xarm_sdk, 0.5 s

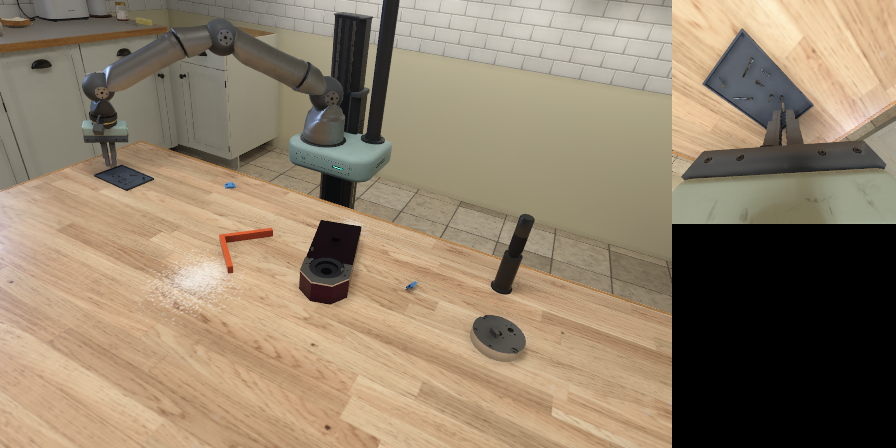R 585 -422 49, -3 -11 -99, 75 -66 6, 6. Base. Camera 1335 671 617, -77 -35 -53, -46 89 8
arm.set_servo_cartesian([584.9, -422.0, 48.8, 176.8, 5.7, 48.1])
arm.set_gripper_position(46)
base.move(0.0, 0.0, 0.0)

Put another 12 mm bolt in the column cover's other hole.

arm.set_servo_cartesian([573.5, -321.5, 58.5, 177.5, 15.5, 57.9])
arm.set_gripper_position(0)
